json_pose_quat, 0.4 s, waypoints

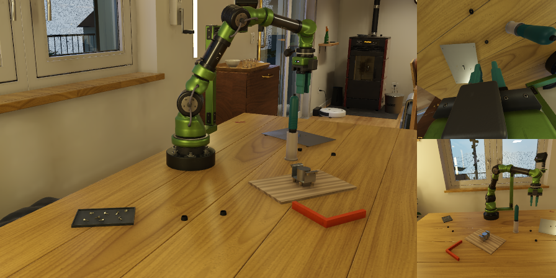R 293 334 994, 0 0 -100, -31 -95 0, 24. Camera 716 -1305 1244, -43 87 -26, 90 45 1
{"arm": {"position": [0.293, 0.334, 0.994], "rotation": [0.001, 0.988, -0.155, -0.002], "gripper": 0.024}}

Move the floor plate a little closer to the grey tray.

{"arm": {"position": [0.256, 0.455, 0.893], "rotation": [0.002, 0.980, -0.201, -0.002]}}
